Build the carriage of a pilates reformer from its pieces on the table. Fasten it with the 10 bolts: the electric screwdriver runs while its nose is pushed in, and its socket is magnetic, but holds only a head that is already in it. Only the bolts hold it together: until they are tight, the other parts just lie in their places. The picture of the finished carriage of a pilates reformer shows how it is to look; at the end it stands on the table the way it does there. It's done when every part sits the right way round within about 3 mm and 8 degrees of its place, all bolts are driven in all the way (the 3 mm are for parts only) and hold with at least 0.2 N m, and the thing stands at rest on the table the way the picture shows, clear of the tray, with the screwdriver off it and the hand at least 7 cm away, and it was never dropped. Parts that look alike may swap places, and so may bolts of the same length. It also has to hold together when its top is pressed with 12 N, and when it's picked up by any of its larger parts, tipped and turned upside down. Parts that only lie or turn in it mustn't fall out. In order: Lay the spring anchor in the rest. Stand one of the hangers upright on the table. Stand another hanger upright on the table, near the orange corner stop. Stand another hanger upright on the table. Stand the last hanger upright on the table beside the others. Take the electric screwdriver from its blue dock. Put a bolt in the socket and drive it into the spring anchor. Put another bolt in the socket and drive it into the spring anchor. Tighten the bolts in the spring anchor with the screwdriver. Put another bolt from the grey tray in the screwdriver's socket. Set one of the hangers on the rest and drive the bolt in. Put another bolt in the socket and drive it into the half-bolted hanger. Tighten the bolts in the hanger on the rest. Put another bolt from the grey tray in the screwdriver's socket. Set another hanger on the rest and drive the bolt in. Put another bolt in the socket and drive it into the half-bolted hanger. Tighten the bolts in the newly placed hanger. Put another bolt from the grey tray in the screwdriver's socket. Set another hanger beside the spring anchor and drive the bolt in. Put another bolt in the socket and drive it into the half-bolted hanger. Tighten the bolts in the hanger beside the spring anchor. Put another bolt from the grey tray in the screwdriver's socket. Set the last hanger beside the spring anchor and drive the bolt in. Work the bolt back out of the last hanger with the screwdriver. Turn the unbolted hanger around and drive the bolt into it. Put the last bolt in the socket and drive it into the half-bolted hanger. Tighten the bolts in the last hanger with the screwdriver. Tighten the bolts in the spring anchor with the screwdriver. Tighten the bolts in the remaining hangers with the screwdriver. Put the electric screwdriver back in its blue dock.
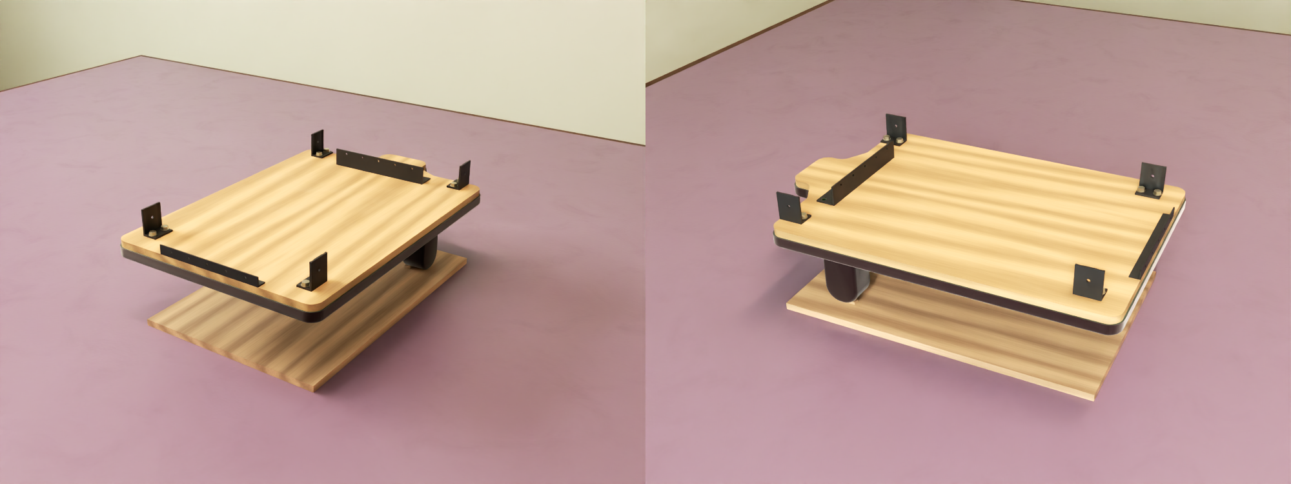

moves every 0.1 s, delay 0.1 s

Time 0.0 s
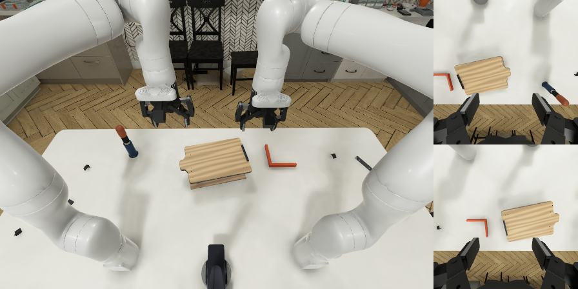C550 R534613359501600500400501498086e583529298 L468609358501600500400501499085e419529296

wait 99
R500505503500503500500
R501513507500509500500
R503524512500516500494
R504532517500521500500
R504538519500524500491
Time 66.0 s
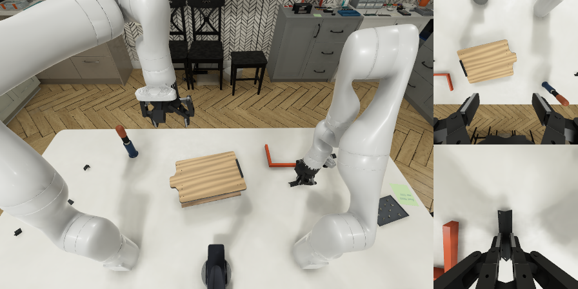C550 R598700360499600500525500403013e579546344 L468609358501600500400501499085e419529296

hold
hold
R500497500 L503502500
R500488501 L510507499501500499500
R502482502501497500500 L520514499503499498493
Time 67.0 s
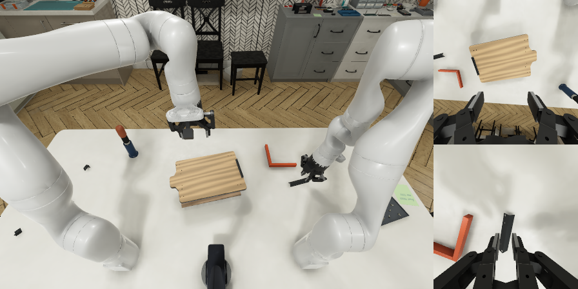C550 R602691361495600509545510411022e586539333 L488622358507599508400508496069e422529300

R507495502506487502500 L546530497506499494495
R506497501505487502500 L546529495506499494500
R506497501506487502500 L545529496507498494494
R506497501506487503500 L546528497507498494500
R505497501506487503500 L546529499506499494495
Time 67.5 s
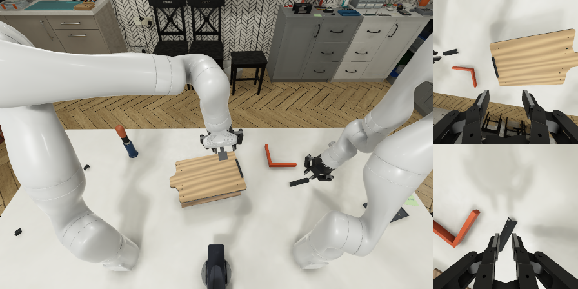C550 R605689362488598517564521426022e600537325 L512638356516597518402517494057e431532309

R505498501506487503500 L545529501506499494500
R504498501506486503500 L545530500506499494495
R504497501506486503500 L546530499507499494500
R504497501507485503500 L546529499507499494494
R504497501508483503500 L547528499507498494500
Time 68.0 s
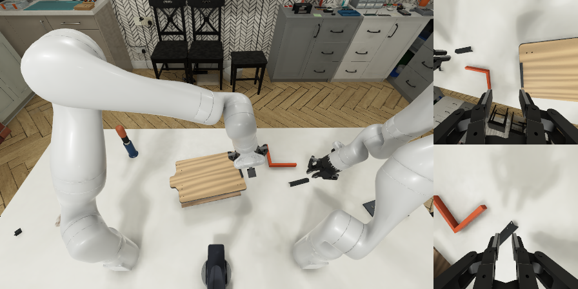C550 R608687362478595523579531448022e614538319 L536654356524593528404527494042e449538317

R504498501508482503500 L546528499506498494495
R504498501508481503500 L546528498506499494500e546518487
R504497502509480504500 L545527500507499494494
R505497501510476505500 L546528499507499494500
R506497501512473505500 L547529499507498494494
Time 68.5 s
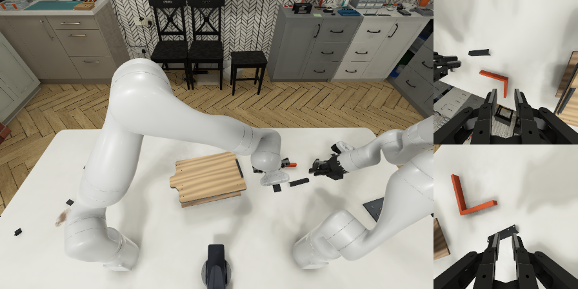C550 R610686363464589527590541484022e628542312 L560669356532587539407536495031e473548314

R506497501512472505500 L547529498507498494500
R505498501512472505500 L544529498506499494497
R504504500511473505500 L537530500505499495500
R502511499509477504500 L527529501504499497500
R498516499505487503500 L516524502503500498500
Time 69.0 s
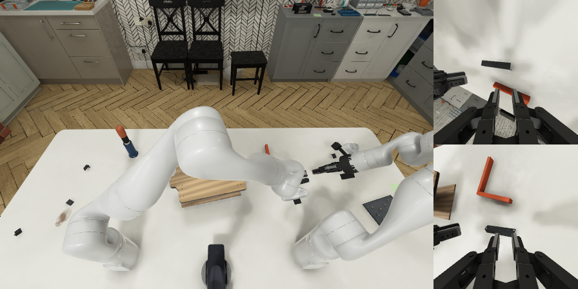C550 R613686363444580522581545538022e645551309 L582685355537580547410544496022e496564304

R496515499 L507516504
R498509500 L502508503
L501502500
R500500500
hold
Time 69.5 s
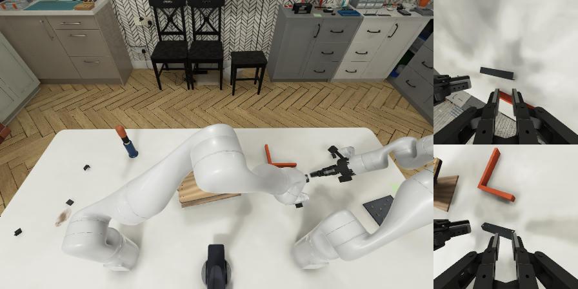C550 R612691363441578520577546545022e653558311 L585691355538579549411546497022e502571300

L500500501
hold
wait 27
R499502500 L501503500
R498509499 L503509501
R497514499500501500500 L503515501
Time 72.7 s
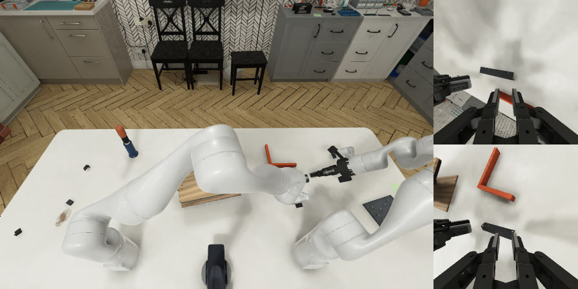C550 R612691363441578521577546545022e653558311 L585692356538578549411546497022e502571300

R497514499 L503514501
R497511499 L504510500
R498508499 L503507500
R498506500 L501506501500501500500
R499505500 L501505500
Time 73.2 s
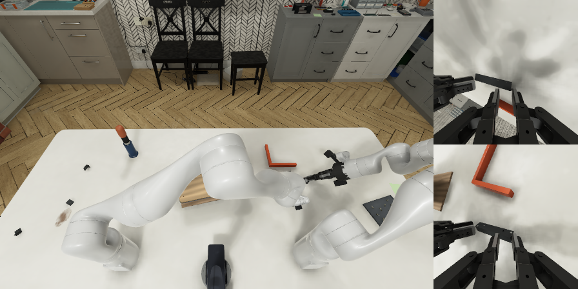C550 R611698363442578521577546544022e657563313 L587698356538578549411546497022e506576300

R499504499 L501504500
hold
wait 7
R499501500
R498500499 L501500501
R497500499 L503500501
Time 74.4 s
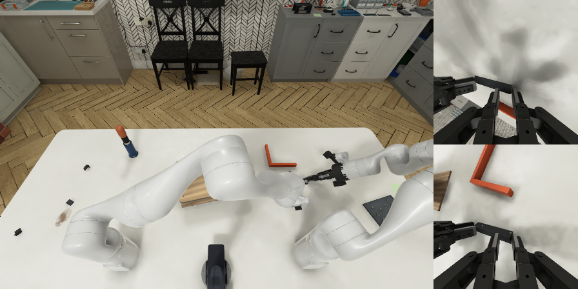C550 R610699363442578521577546544022e658564313 L587699356539578548411546497022e506577300

R496500499 L503500502
R496500499 L503500502
R496500499 L503500503
R496501499 L504501503
hold
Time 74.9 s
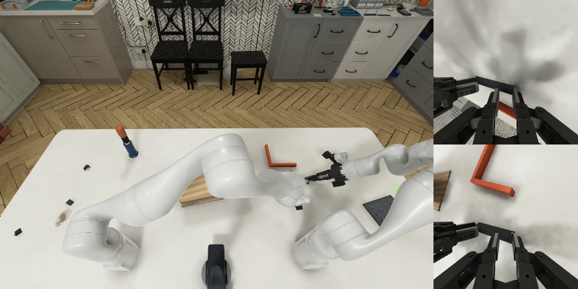C550 R609698362442579521578545544023e658564313 L588699356538579548411545497023e506578301

hold
hold
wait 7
R496499499 L503499502
R496494499 L504494503
R496489499 L504489503
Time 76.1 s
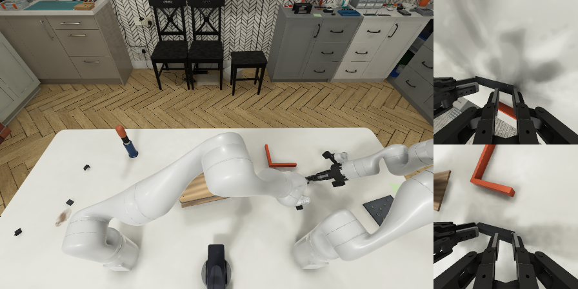C550 R609698362442579522578545544023e658564313 L588699356538579548411545497023e506578302

R497486499 L505483501
R495485499499500501500 L503481499499501498500
R490481499497500501500 L499478500497501498500
R485478500494500500500 L494474503494501498500
R482475501490501500500 L491470503491502497500
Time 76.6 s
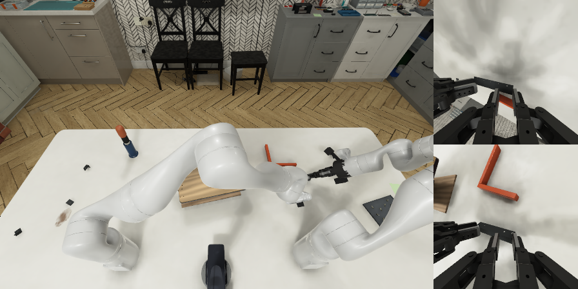C550 R608691362443579521578545543023e651557311 L587692357538580547411545496023e502573305

R479472502488501500500 L487469503489502497500
R477472501487501500500 L484469503487502497500
R476473501487501499500 L483468503487503497500
R474475500486501499500 L481470505487503497500
R472477501486501499500 L480473505486503497500
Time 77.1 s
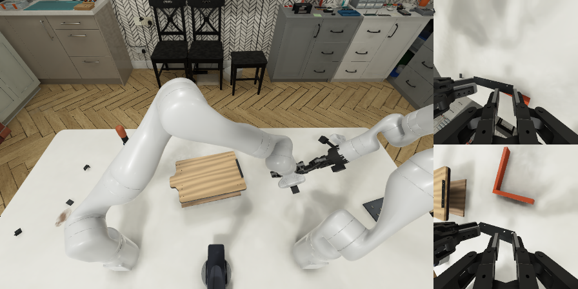C550 R600677364446584506581550530023e630544317 L578678358542586530412546490023e483561325

R470481500486501500500 L477477505485502497500
R468483501485501500500 L475479505485502497500
R467486500485502499500 L474484504486503497500
R465490501485502499500 L472489504486503497500
R464494500486501500500 L471493504485503497500
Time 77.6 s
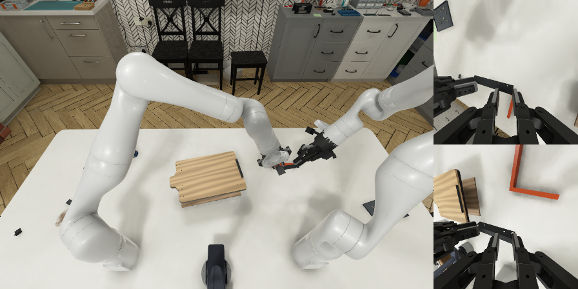C550 R586667365448585487584553514023e616540323 L564667361545589506413545481023e459558347

R463497500486501500500 L471494504486502496500
R463499500487502499500 L471498504486502496500
R463501501487502499500 L471499503486502497500
R463501501487502500500 L471500503487502497500
R463501501487502500500 L471500502487502497500
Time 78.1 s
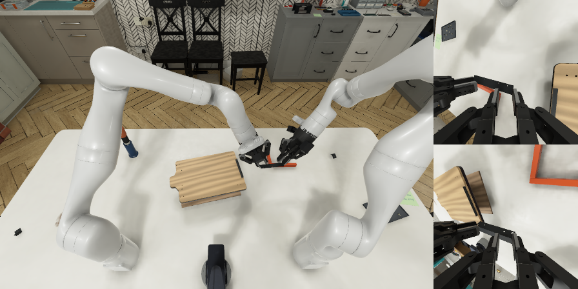C550 R568666366451581469586551498023e608544336 L547666362548586483414543473023e436566364

R463501500487502500500 L470502502487502497500
R463502499487502500500 L469502504487502497500
R463503499487502500500 L469501504487502497500
R463503500487502499500 L469501504487502497500
R463503500487502499500 L469502503487502497500
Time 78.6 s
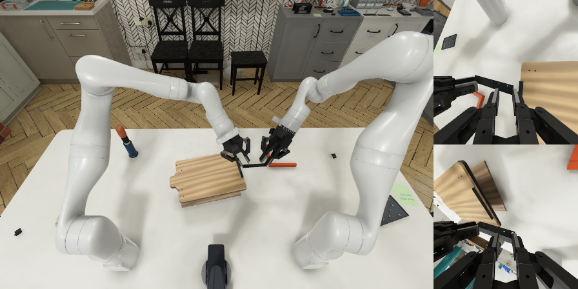C550 R551667366451573453587547483023e600551350 L529667364550578462414539467023e417578374

R463502500487502500500 L469503503486502497500
R463502500487502500500 L469503503486502498500
R463501501487502499500 L468503503487502498500
R463501500487502499500 L469503502487502497500
R464502501487503500500 L470504502487502497500
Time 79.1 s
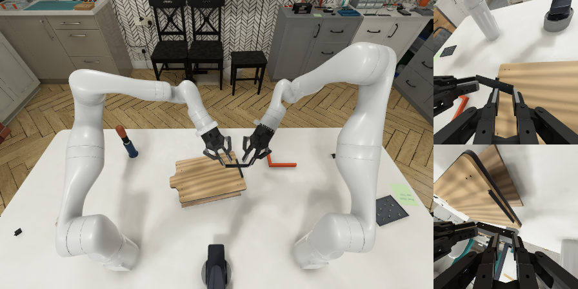C550 R535668366452563439587540472023e590562364 L513668365551566445414534462023e401592380

R465504500488503500500 L471505501487502498500
R468505500489502500500 L474506501489502498500
R476508499493501500500 L483509501492501499500
R486511500496502500500 L493511500
R493511500 L499510499498500499500
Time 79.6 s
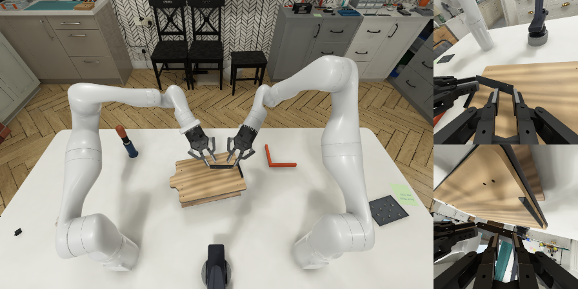C550 R518671367452550428587530462023e581575374 L496671367551551430414529458023e392605383

R496510500 L502509500
R497508500 L504509500
R497507500 L504508500
R497504500
R496502500500500501500
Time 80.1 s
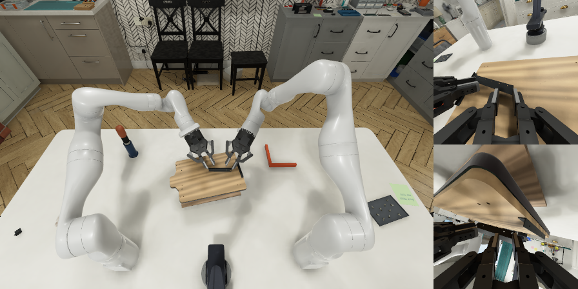C550 R517676367451549428587529460023e581579376 L495676366551549429414528458023e391610384

R497500500
hold
hold
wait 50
R497500500 L504501500
R497502500 L504503500
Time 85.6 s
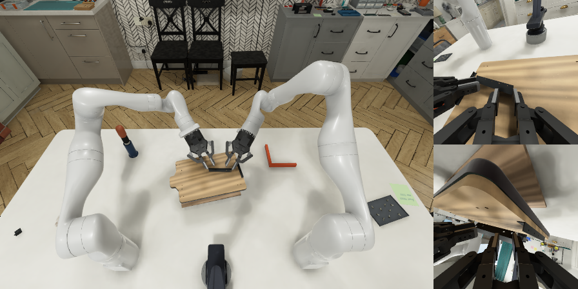C550 R517677367451549428587529460023e581580377 L495676367551549429414528458023e392610384

R497504499 L504504499
R497504499 L503504499
R498502500 L502503499
R500500500 L500501499
R502500501 L498500500
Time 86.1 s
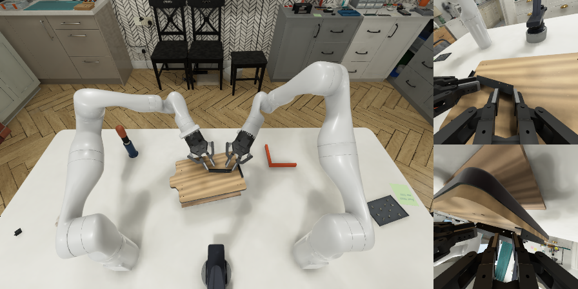C550 R517678366451549428587529460023e581580377 L495678367551549429414528458023e392611384

R504499501 L497499501
R505499504 L496499503
R503499505 L497499504
R501499505 L498499505
R501499505 L499499505
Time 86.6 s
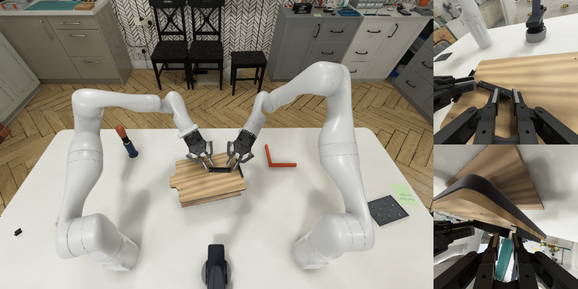C550 R519678368450549428587530460022e582581377 L494678368551549429414529457022e390611384

R501499504
L500500501
hold
hold
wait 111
R502495502 L498495503
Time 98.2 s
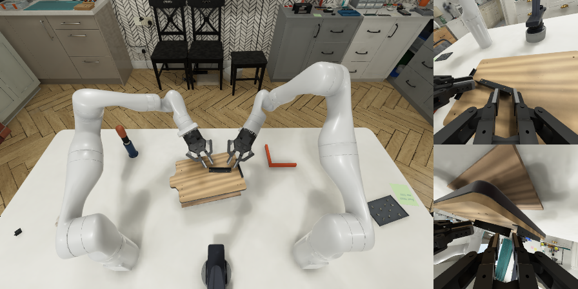C550 R519677369450549428587530460022e582581377 L494677369551549429414529458022e391611384

R505488506 L496487507
R506481509503496501500 L489481510500497502500
R504479508507490502503 L482479510500493505505
R498483503512483504503 L470483509499486510500
R494492498516477505503 L460490505499480514503
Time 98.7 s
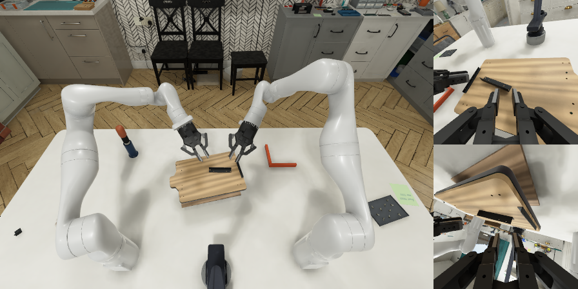C550 R521670372456553427589534471023e582577375 L488669373554552433416524451023e387605381

R491496495517474505494 L453496504499475517500
R491497494518474505500 L452496503499474517500
R491497495518474506500 L452496504499474517500
R491497495518474506500 L451496505498474517503
R491497496518475505500 L452495504498474518500
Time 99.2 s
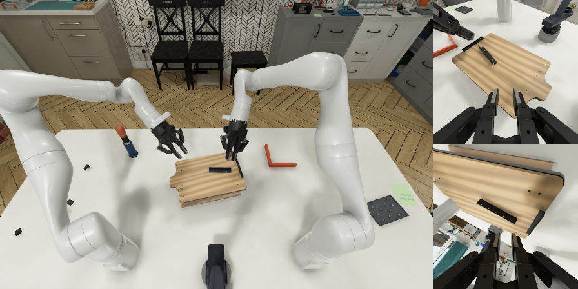C550 R517668370482572433586544525020e571569369 L463667376560568458443500418025e368579360

R491496496518475505500 L452494504499474518504
R492496496518474505500 L451494504499475517500
R492496497519474505497 L447497504499475517500
R491496496519475506500 L445499504499476517500
R491497496518475506506 L446499505499478516500
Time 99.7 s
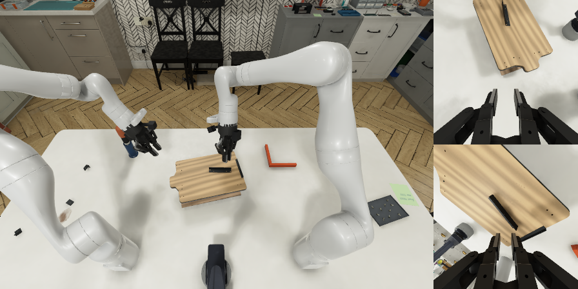C550 R512666368501590457557535574016e563558356 L436665378549585483489486401029e368555334

R491497497518475505500 L445500504499479515505
R491496496518475505500 L444502504499480514503
R490497496518475506500 L445505504499482513500
R491500497518475506500 L446506504499483512500
R494507497513482504500 L447506504499485511500
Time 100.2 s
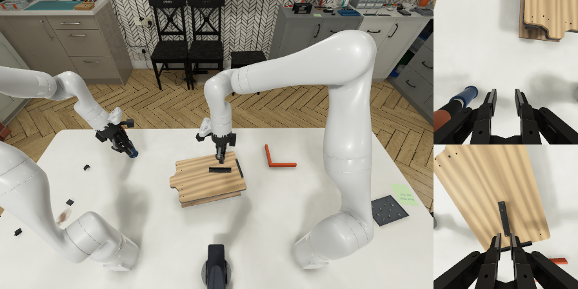C550 R507664366503599490513510599016e563546341 L406666380530595496530487405032e375544320

R496514497507492502503 L446507504500487510500
R500514500502498501500 L447509504500488509500
L448511504499489508500
R500500500500501500495 L449512504499490507500
R500500499500501500500 L448513504499491507500
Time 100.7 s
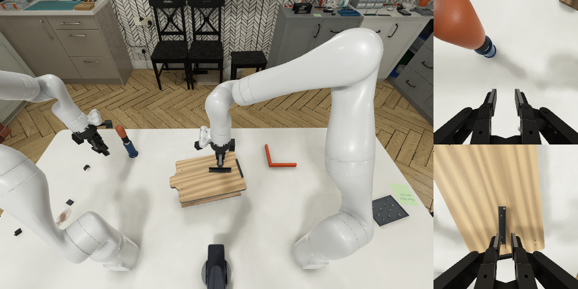C550 R505669366501600499500501600019e562544337 L377671382515599500553492415032e375544319

L448512504500491508500
L449512503500491507500
L450512503500491507500
L453516501499492506500
L469518502500494504500
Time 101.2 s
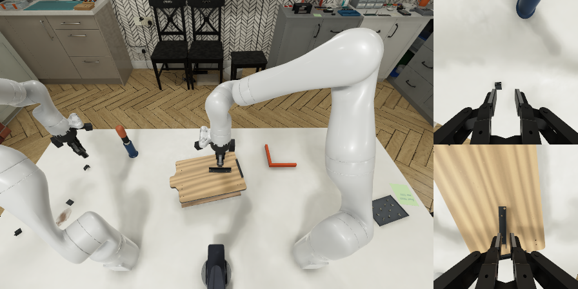C550 R505669366501600499501501600015e562544337 L350678384503600501567498426032e369549323

L486519500
L499513501
L502506500
L501500501500500501500
hold
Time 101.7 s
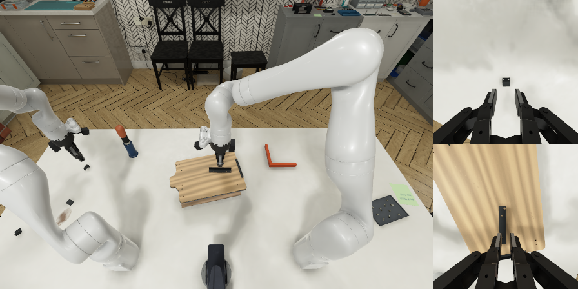C550 R505669366501600499501501600015e562544337 L344684384501600500570500428032e365553327

hold
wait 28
R500501500 L500502500
R500508501 L500509499
R500516501500499500500 L501518499
R500518500 L501529499500499500500
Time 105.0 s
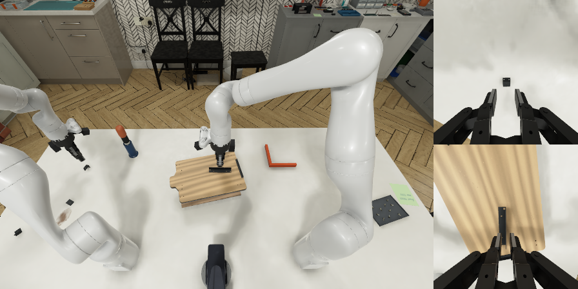C550 R505670366501600499501501600014e562544337 L344685384500600501570500428032e365554328

R499514500 L501533499
R500510500 L501529499
R501507500 L501518501
R500505500 L500510501
R501505500500500500486 L500507499
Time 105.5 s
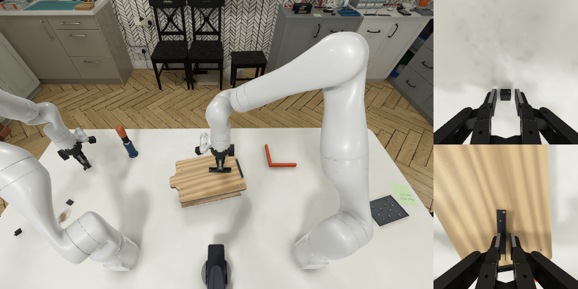C550 R505677366501600499500501600014e559547340 L344699384500600501570500429032e361560334

L500505500
L499504500
hold
R500500500
L500500500500500500468
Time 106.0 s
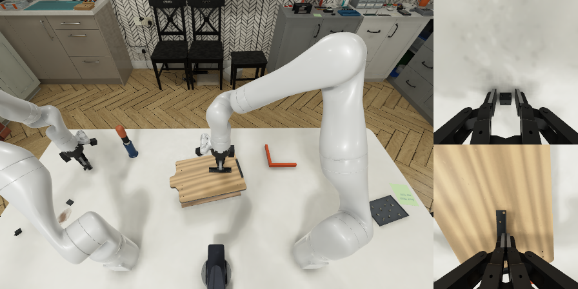C550 R506678366501600499500501600000e559547341 L344702384500600501570500429032e360562335

hold
hold
hold
hold
hold
hold
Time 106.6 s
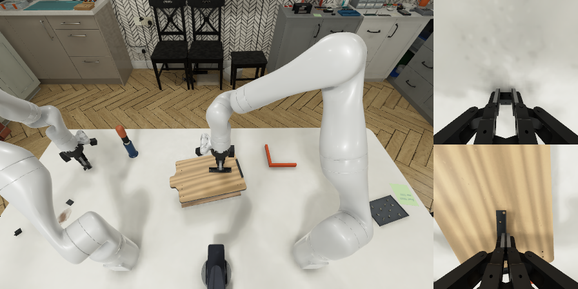C550 R505678366501600499500501600000e559547341 L344702384500600501570501429019e360561335

hold
hold
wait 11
R500497500
R499490500
R498481501500502500500
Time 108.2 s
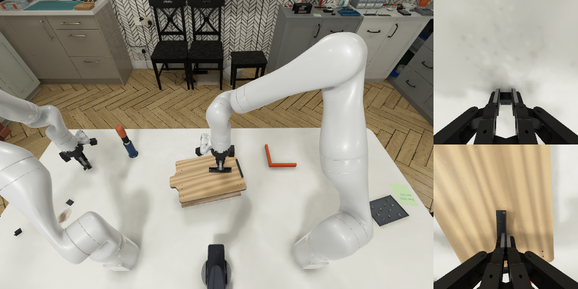C550 R506677366501600499500501600000e559547341 L344702384500600501570500429019e360561335

R495475499500504500500
R492476497500509500500
R485485494500515500500
R480494493499519500500
R478499493500521500500
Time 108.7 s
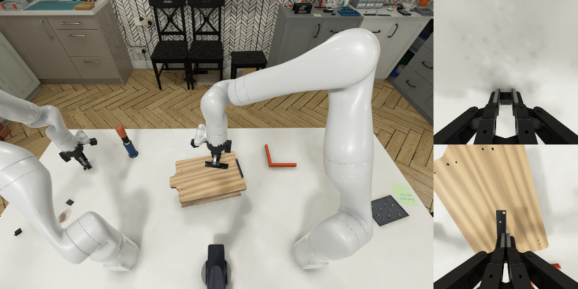C550 R502667365500600500514500599000e560543335 L344702384500600501570500429019e360561335

R478499493500521500500
R478499492500521500500
R478499493500521500500
R478499493501521500500
R478499494500522500500
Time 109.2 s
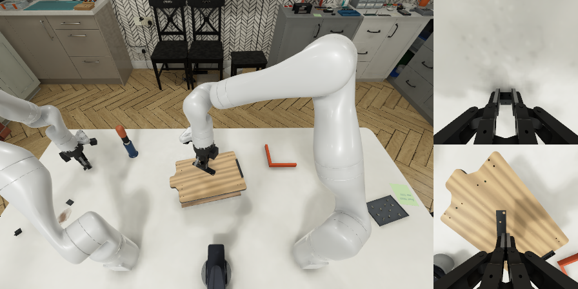C550 R489667361500600499554501584000e550545332 L344702384500600501570500429019e360561335

R478499493500522500500
R478498494500522500500
R477498493500521500500
R478499493500522500500
R478501493500522500500
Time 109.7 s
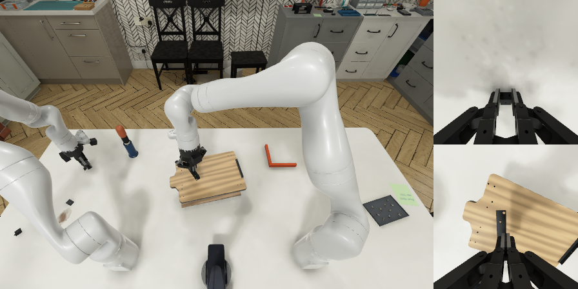C550 R477666357500600499583501555000e540548329 L344702384500600501570500429019e360561335

R479504493501521500500
R480514493501520500500
R484521494500516500500
R492521498500508500500
R498516500
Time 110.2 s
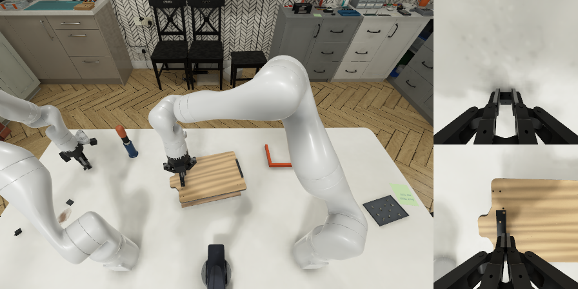C550 R468672353500600499597500524000e530552326 L344702384500600501570500429019e360561335

hold
R500502500
hold
R500500500
hold
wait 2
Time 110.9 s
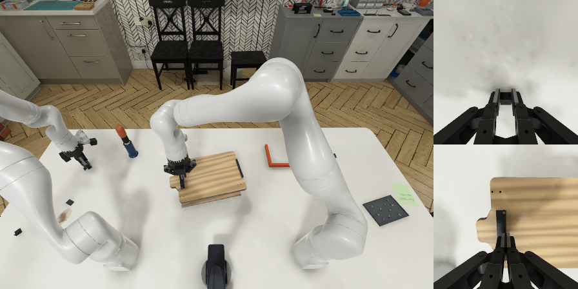C550 R467675353500600500597500523000e528554327 L344702384500600501570500429019e360561335

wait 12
R500503500
R500506500
R501507500
R500504500
R500502501
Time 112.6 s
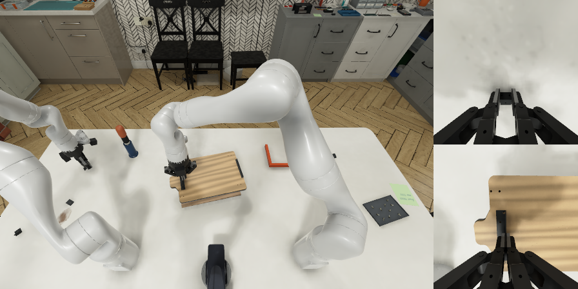C550 R468677353500600499597500523000e527555327 L344702384500600501570500429019e360561335

R500502500
hold
hold
R501501500
hold
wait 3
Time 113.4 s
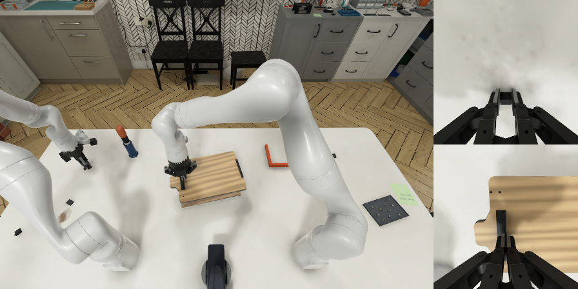C550 R468678353500600499597501523000e527555327 L344702384500600501570500429019e360561335

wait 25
R500500500500500500514
R500500500500500500507
hold
hold
hold
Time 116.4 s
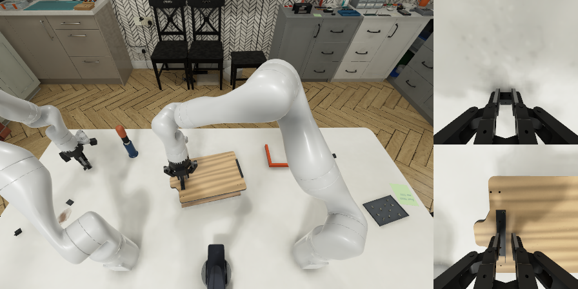C550 R468678353500600499597500523020e527555327 L344702384500600501570500429019e360561335

hold
R500496500 L500496500
R500488499 L500488500
R501478502500500503500 L500479501
R503472506499501507500 L500474501500499500500
